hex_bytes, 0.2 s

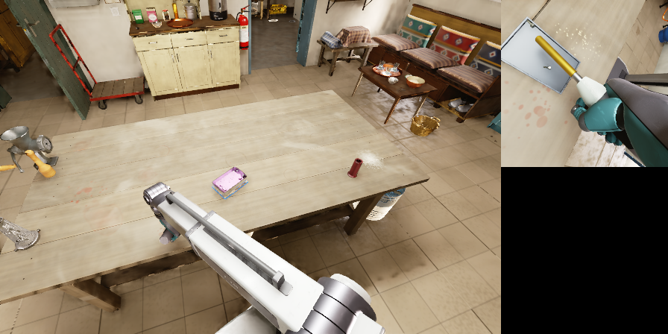R -334 859 413, -51 81 -29, 85 53 -2, 0, tips 37 65 102, 19 31 75, 5 29 74, -8 25 71, -21 27 71. Base. Camera 904, 0 73 68, 100 0 0

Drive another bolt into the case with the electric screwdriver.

83D7C57FB92F86E82DFFF800800800800800800800800800800800800800800800800800800
